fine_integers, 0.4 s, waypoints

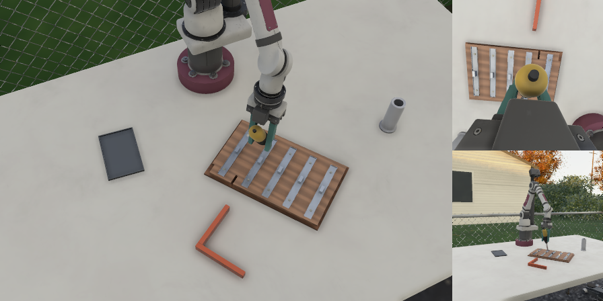R 373 -15 124, 9 -12 -99, -81 -58 0, 33. Camera 942 -367 1071, -51 23 -83, 42 91 0
37261,-1462,12385,27264,-14014,2115,3278

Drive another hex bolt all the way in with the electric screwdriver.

37251,-1460,12454,27265,-14003,2093,0
